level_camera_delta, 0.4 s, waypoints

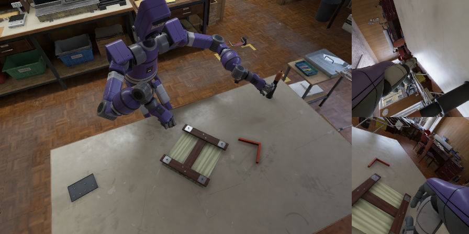R -90 828 593, 0 100 0, 83 0 -56, 11, tips 18 29 106, 18 66 108, 6 43 74, -10 40 66. L 552 953 987, 88 32 35, -36 -6 93, 0, tips 64 -96 79, 23 -80 105, 4 -84 111, -13 -78 106. Base. Camera 1119, -4 79 61, 100 5 0

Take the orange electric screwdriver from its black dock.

R500500500500500500499t500500500i500500500m500500500r500500499 L570509534t501501500i500501500m500500500r500500500 B500500500
